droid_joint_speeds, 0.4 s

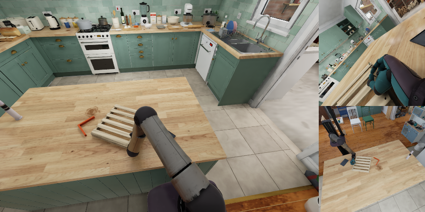R joints -27 80 14 89 47 -88 67, 623 223 51, 94 33 -12, 34 -94 2, 0, tips 18 38 106, 19 53 108, 7 44 69, -10 41 62, -21 40 56. Torso joints 679. Base. Camera 23 145 807, 70 -9 -71, -13 -99 0

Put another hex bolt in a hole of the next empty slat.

[0.00, 0.01, 0.00, 0.01, 0.00, -0.01, 0.01, 1.00, 0.000, 0.000, 0.000, 0.000, 0.000, 0.000, 0.000, 0.000, 0.000, 0.000, 0.000, 0.000, 0.000, 0.000, 0.000, 0.000, 0.000, 0.000, 0.000]
